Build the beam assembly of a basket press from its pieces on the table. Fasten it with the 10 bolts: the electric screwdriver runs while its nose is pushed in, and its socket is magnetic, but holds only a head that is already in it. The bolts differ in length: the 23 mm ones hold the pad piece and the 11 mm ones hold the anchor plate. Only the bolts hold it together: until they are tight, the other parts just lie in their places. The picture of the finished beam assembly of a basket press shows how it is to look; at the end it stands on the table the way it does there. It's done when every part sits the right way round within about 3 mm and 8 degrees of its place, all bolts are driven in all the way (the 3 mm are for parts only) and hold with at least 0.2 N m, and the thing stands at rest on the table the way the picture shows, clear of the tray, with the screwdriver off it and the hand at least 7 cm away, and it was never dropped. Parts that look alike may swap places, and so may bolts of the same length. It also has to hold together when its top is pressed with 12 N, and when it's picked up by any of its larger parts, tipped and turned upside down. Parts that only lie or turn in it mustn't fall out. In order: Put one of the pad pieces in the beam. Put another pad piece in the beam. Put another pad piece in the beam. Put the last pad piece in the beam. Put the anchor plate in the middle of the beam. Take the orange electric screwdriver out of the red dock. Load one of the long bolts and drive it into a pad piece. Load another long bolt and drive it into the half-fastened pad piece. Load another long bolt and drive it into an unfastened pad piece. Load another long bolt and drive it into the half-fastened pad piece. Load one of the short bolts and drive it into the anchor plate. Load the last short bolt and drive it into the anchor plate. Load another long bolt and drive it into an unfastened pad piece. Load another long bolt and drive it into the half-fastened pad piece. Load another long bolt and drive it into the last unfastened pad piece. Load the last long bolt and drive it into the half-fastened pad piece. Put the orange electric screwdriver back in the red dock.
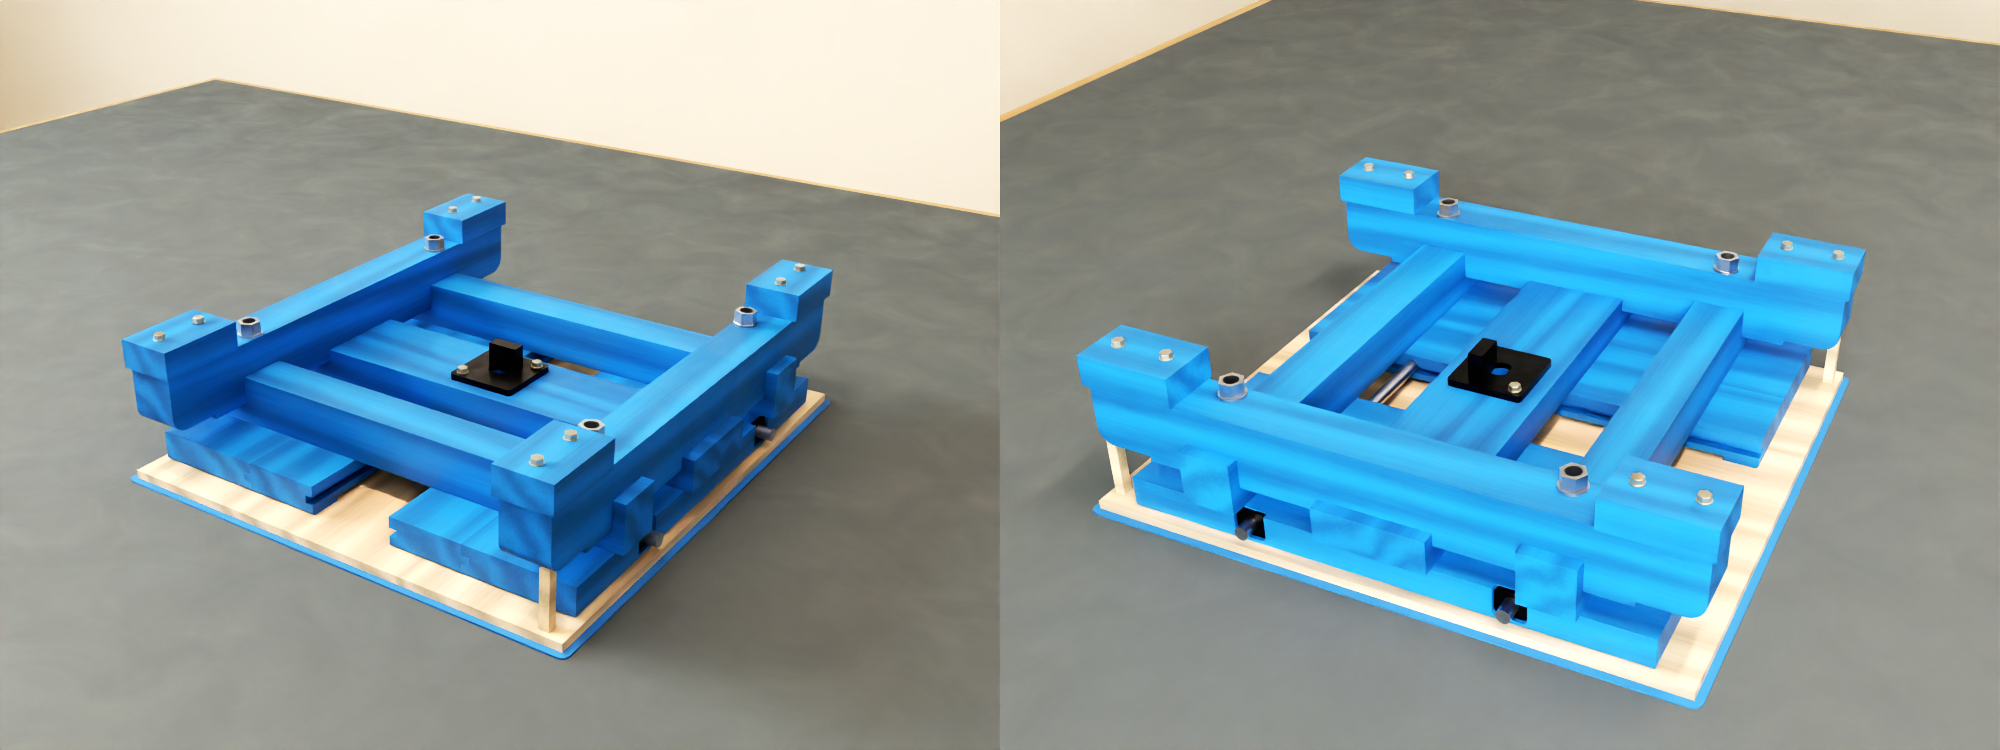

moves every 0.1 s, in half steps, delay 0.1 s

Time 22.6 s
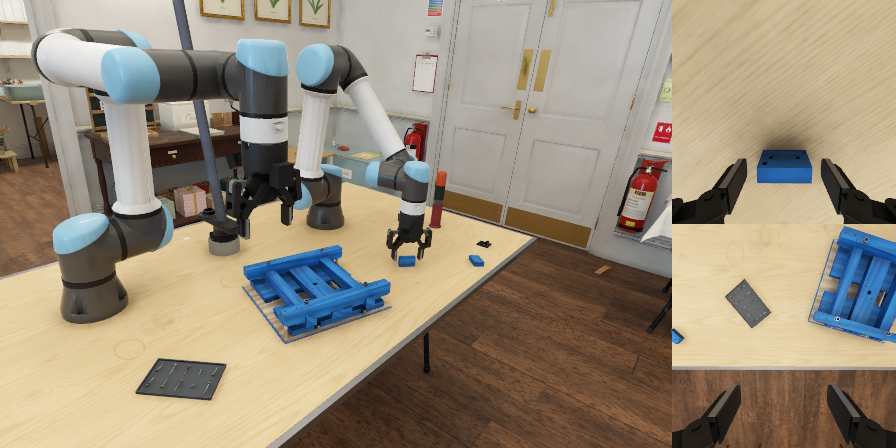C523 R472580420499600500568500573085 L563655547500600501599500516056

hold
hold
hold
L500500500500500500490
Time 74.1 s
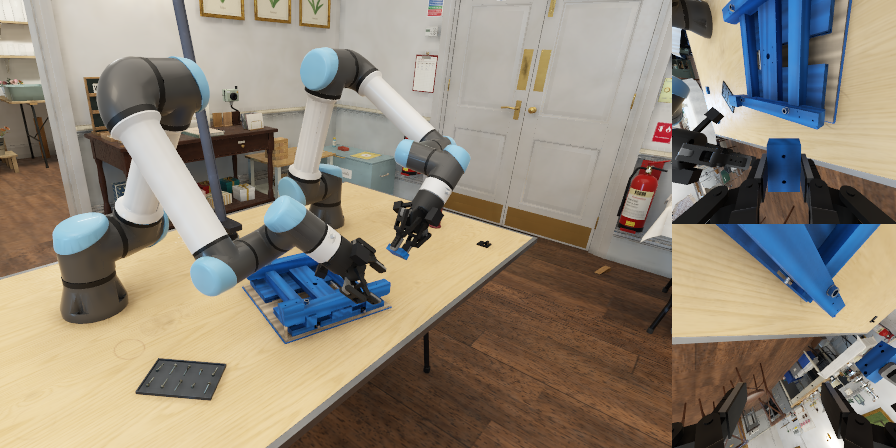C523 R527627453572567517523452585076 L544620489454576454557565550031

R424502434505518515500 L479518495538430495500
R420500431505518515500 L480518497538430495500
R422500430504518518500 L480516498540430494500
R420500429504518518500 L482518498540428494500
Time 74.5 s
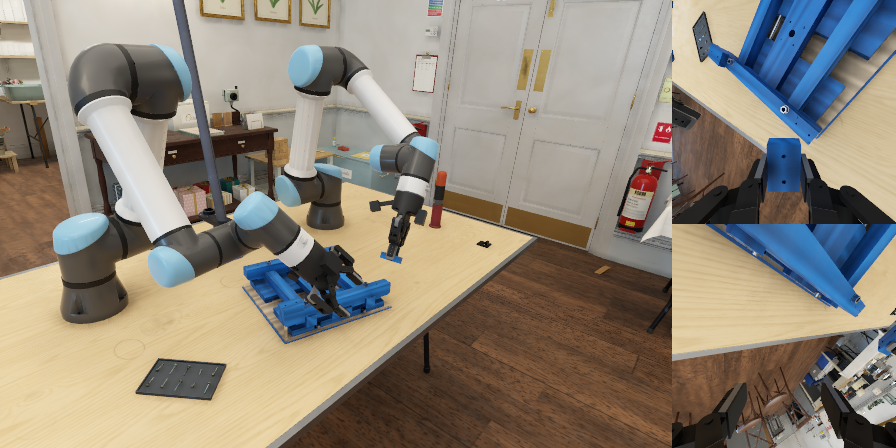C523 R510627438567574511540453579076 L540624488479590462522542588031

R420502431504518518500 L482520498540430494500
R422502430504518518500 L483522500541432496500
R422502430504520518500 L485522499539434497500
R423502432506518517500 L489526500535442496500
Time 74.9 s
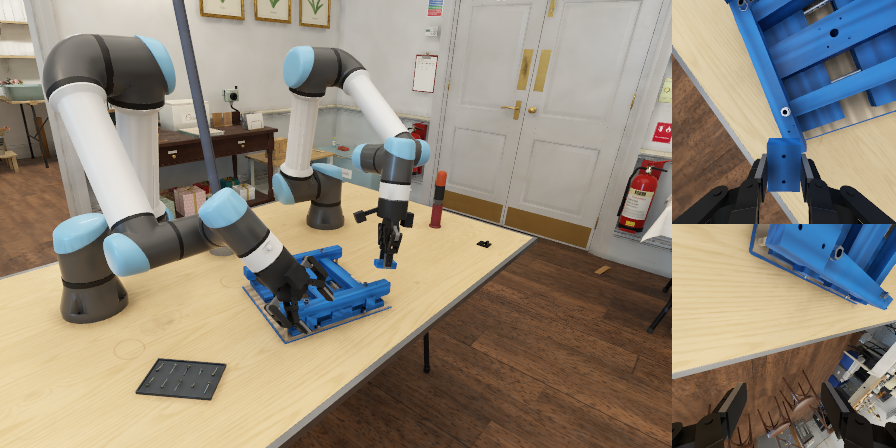C523 R493627423559581505555455570076 L536629488496599484473514595031

R420502429506518517500 L492532501530450496500
R420504431504518518500 L496532501518468498500
R420504429504520518500 L496528501510482499500
R420504429504520518500 L498520501504492499500
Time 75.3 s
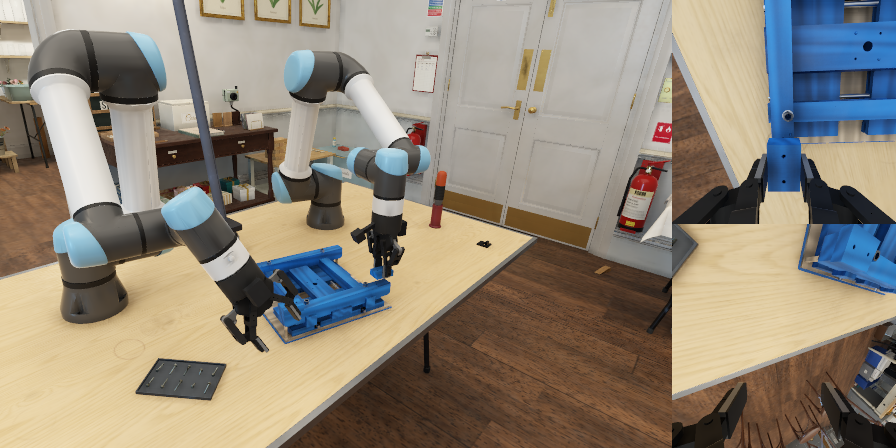C523 R475628408550587501569460560076 L535636488500600500449500586031

R420504429504518518500 L500512500
R422504430504518518500 L500504500500500500500
R422504430504518518500 L500502500
R420504431504518518500
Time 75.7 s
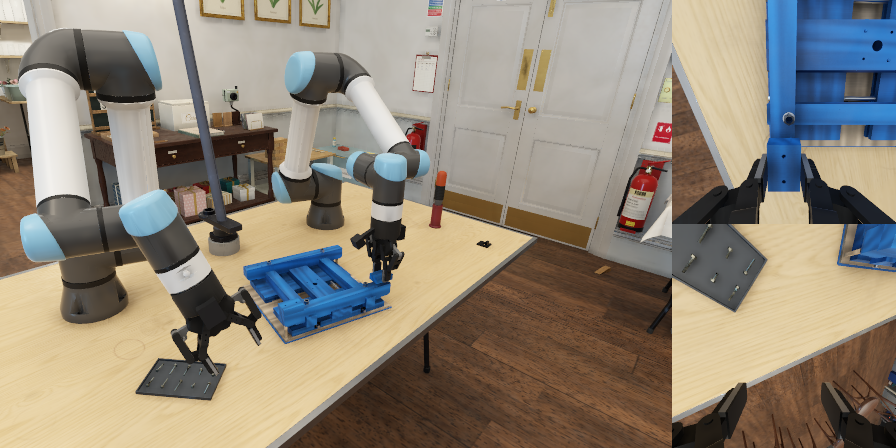C523 R457629392539592498581467548076 L535637488500600500448500585031

R420506431504518518500
R422508430503518516500
R422508430503518516500
R419508427504520518500
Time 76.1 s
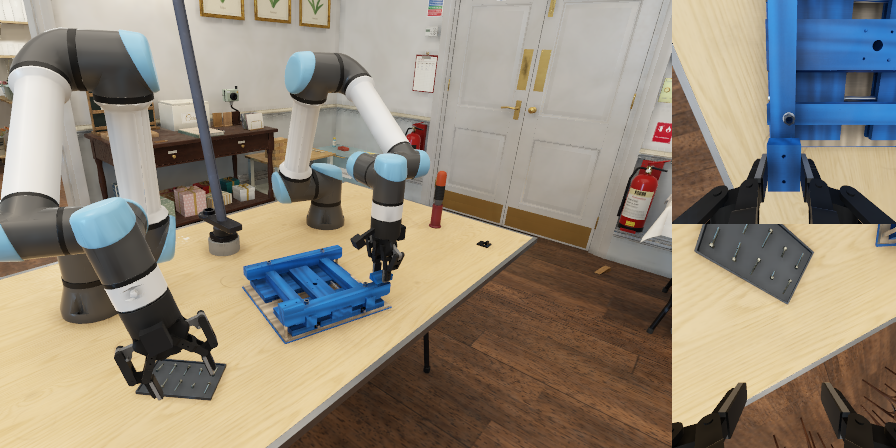C523 R440630377528596497590475536076 L535637488500600500448500585031

R420510429504520518500
R423512432504518518500
R422514430504518518500
R420518431506518517500
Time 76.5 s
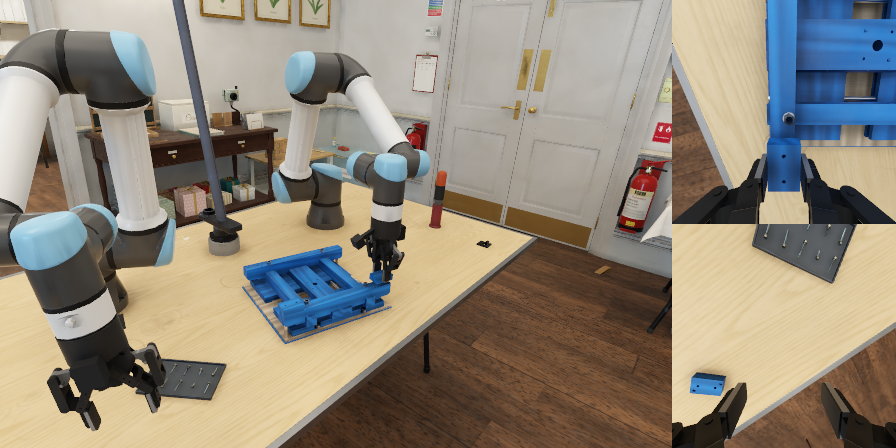C523 R423633362516599497596485522076 L535637488500600500448500585031

R420520431503518516500
R427526437503518516500
R433532443503518516500
R449538457502514512500
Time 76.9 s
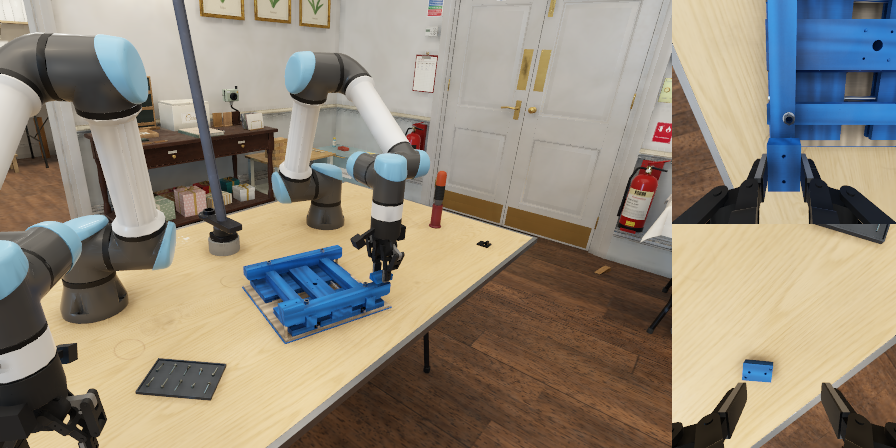C523 R407638348505600500600495508076 L535637488500600500448500585031

R467536471501510508500
R483528483500506506500
R493518492
R499510498
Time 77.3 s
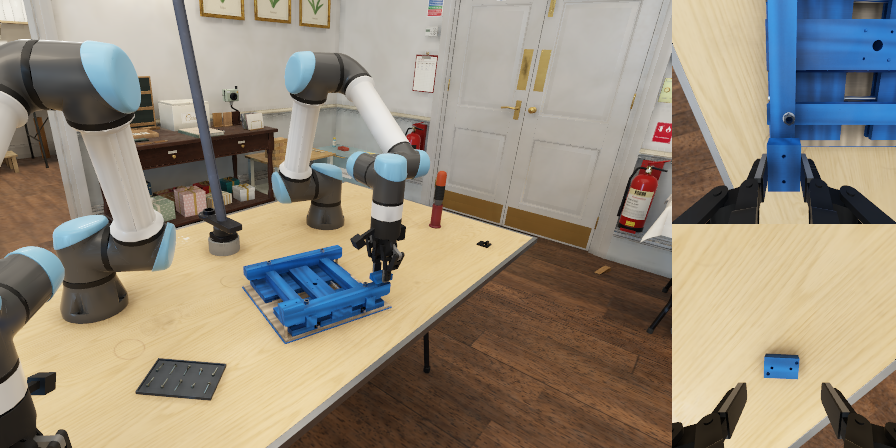C523 R402645344501600500600499503076 L535637488500600500448500585031

hold
hold
hold
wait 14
L499504498
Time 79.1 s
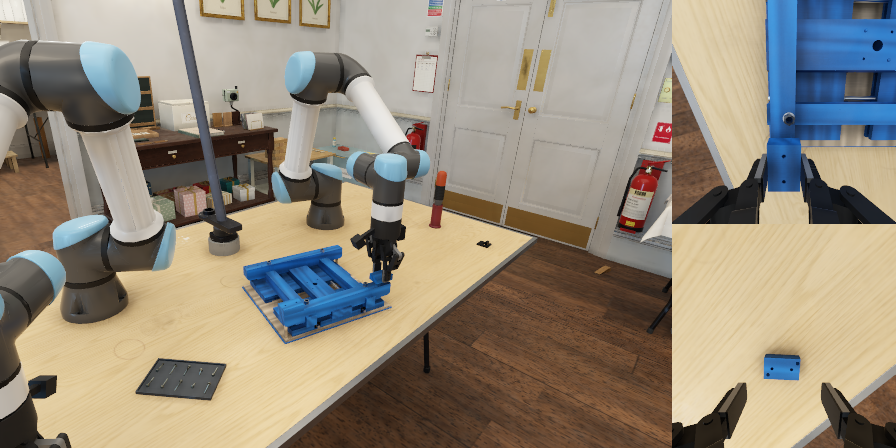C523 R402645344500600500600500503076 L535637488500600500448500585031

L499508498
L499512498
L500512500
L500512500
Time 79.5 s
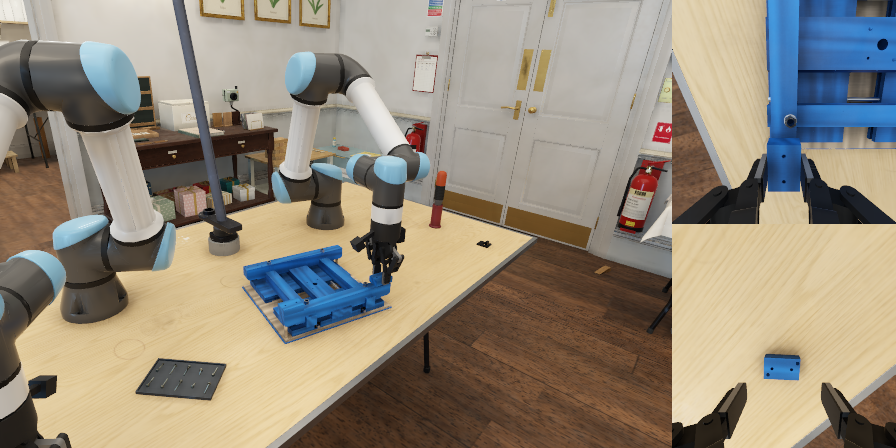C523 R402645344500600500600500503076 L535640488500600501448500585031

L500512500
L500512500
hold
L500508500
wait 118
L500506500
R500506500 L501504502
R497512499500502500500 L501502502500500500515
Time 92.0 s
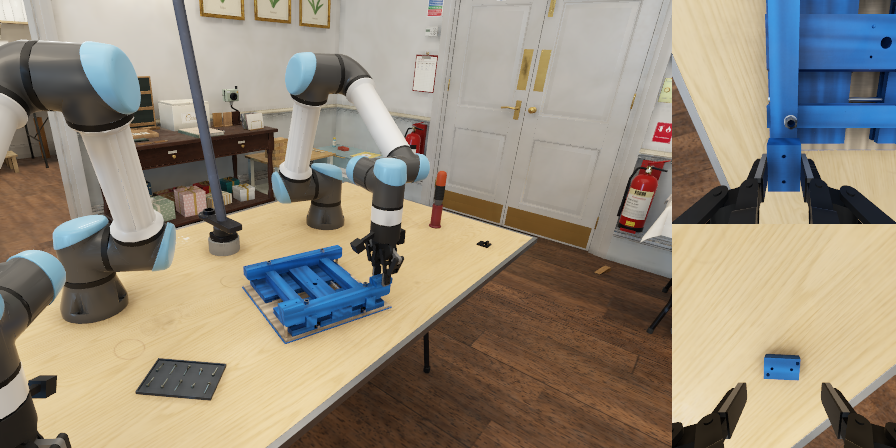C523 R402645344500600500600500503076 L535640488500600500448500585031

R497524499500504500500 L501502502500500500510
R497534499500506500500
R498540501500506500500
R497540499500504500500 L500498500
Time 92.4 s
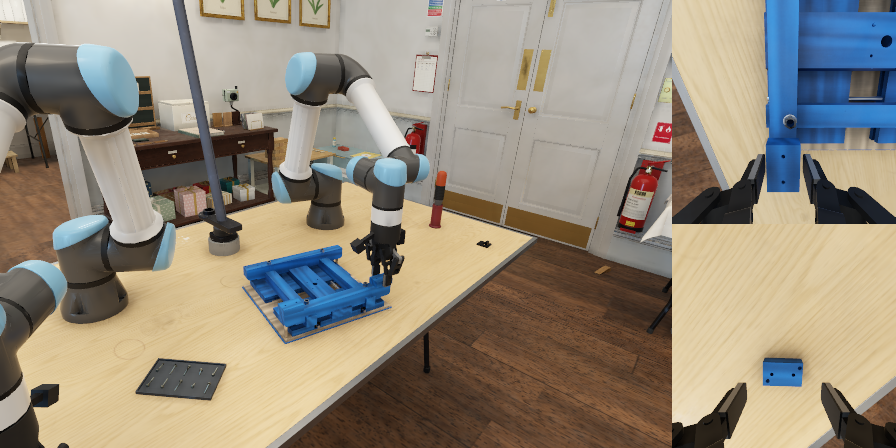C523 R402651344500600500600500500076 L535640488500600500448500585041

R498534501 L500494500
R500524500500502500500 L498488501
R500516500 L497476499497504497500
R500508500 L496464495492512494507
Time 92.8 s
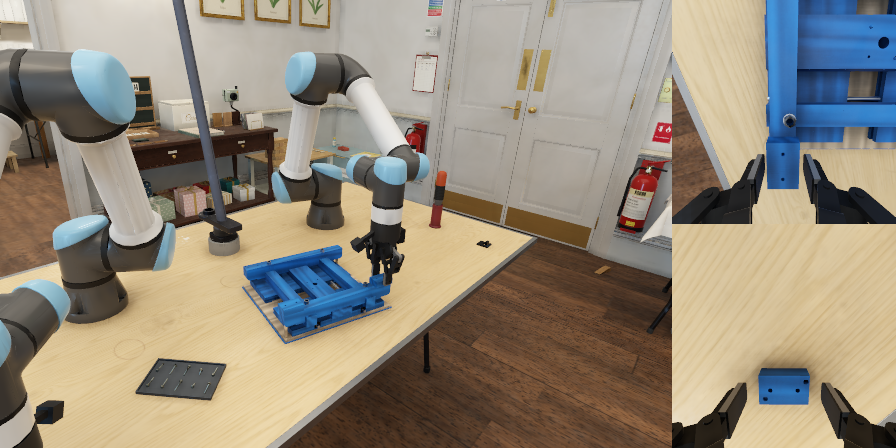C523 R402658344500600501600500498076 L535638488501600500448500586042

R499502498 L491454493483524487500
R499500498500500500466 L483452489476534481500
R500500500 L473452484468544475500
L468460482462550471500
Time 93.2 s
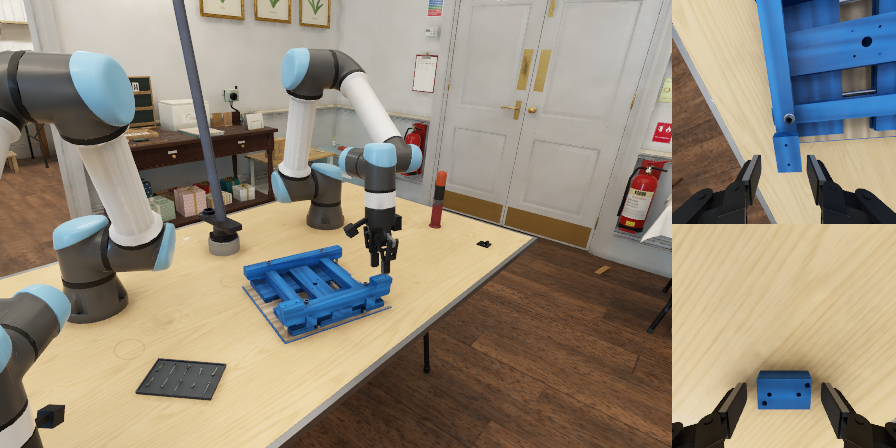C523 R402658344500600501600500498053 L532629486510598485468518593049

L459464479459554468500
L453468476460554470500
L451472475460554470500
L450474473460554470500
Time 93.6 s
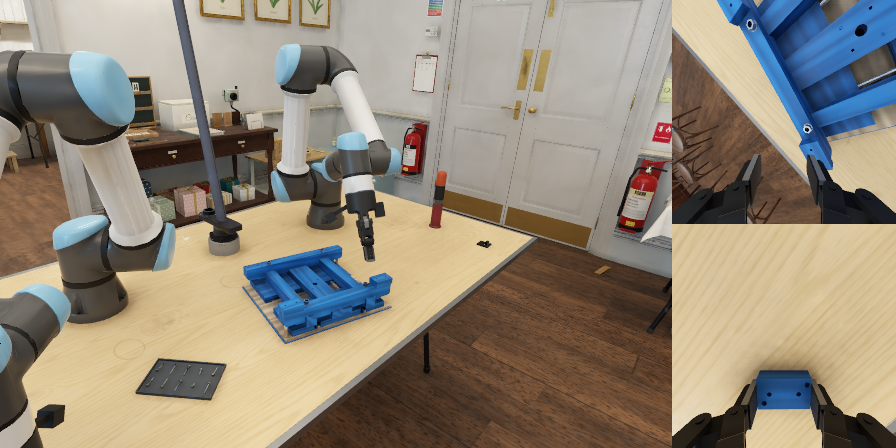C523 R402658344500600501600500498050 L523621481518585451512547587049

L448478474457554469500
L448480472457554469500
L446482473460556470500
L446482473460554472500
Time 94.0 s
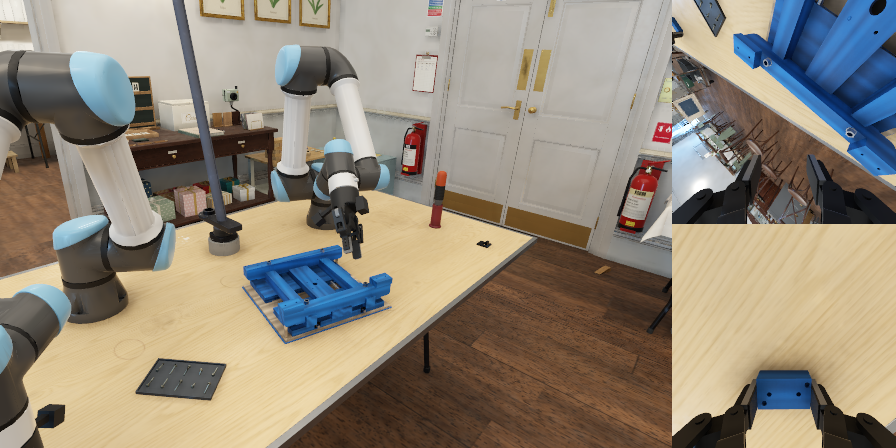C523 R402658344500600501600500498050 L512615476510562422556561556049

L446484473458554472500
L446486473458556470500
L444488473458556470500
L445488475458556470500
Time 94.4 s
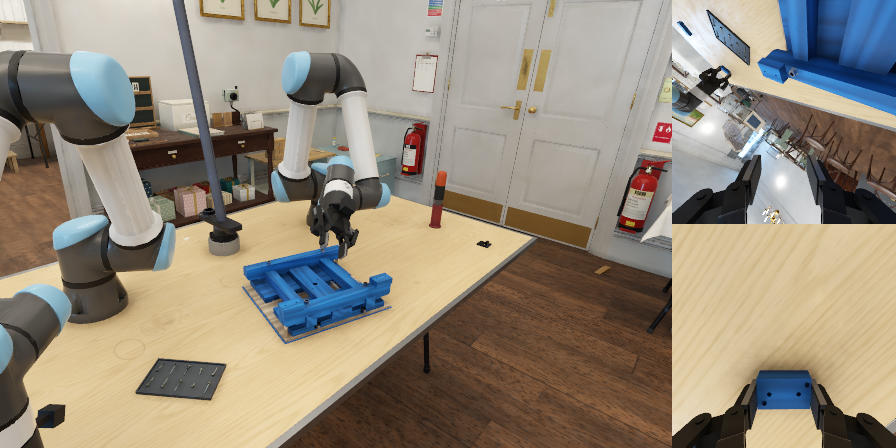C523 R402658344500600501600500498050 L500611470487538408583554511049

L452490477463550475500
L459494480469544479500
L472496487478532486500
L485500493487518492500
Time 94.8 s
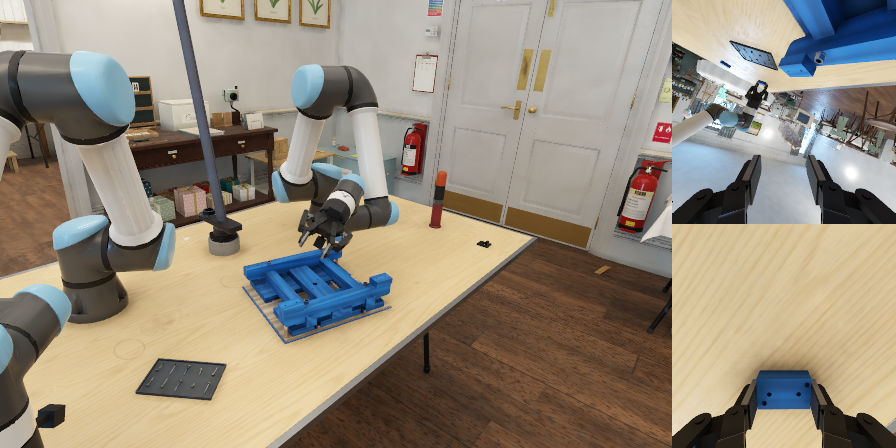C523 R402658344500600501600500498050 L490609466462520410589535470049

L494500496493508498500
L499502498498504501500
hold
L500500500
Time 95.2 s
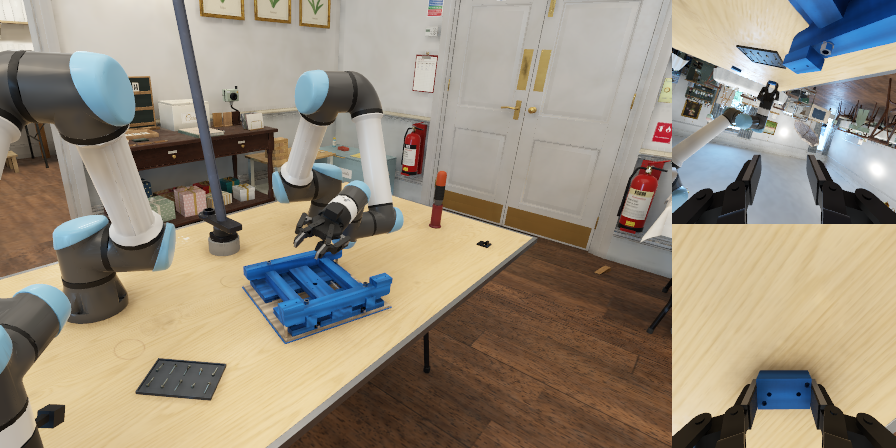C523 R402658344500600501600500498050 L488609465457517411588532464049

hold
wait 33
R500498500
R500494500
R503484501
